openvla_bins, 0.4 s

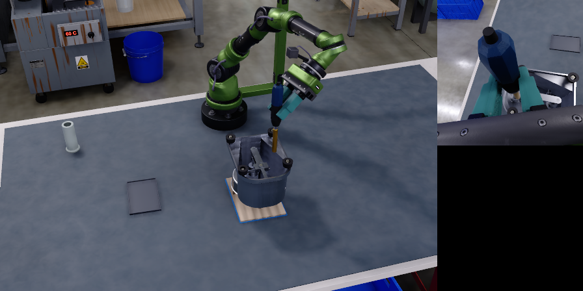R 154 -90 1453, -64 76 7, -54 -52 67, 28. Camera 1209, -2 -78 -62

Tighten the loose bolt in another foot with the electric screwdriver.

150 134 142 127 109 113 1
